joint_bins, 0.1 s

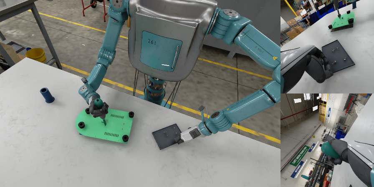R joints 19 14 -14 80 131 -52 3, 505 -74 988, -14 88 44, 98 19 -7, 0, tips 65 96 78, 21 34 81, 5 30 64. L joints 92 57 -139 102 -64 -1 160, 403 243 767, -16 -22 -96, -82 58 0, 1, tips 18 -35 106, 18 -58 108, 6 -43 74. Torso joints 311. Base. Camera 790 129 1490, -61 -19 -77, -38 92 7

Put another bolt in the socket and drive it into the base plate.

128 128 128 128 128 127 128 0 128 128 128 128 128 128 128 128 128 128 128 128 128 128 128 128 2 128 128 128 128 128 128 128 128 128 128 128 128 128
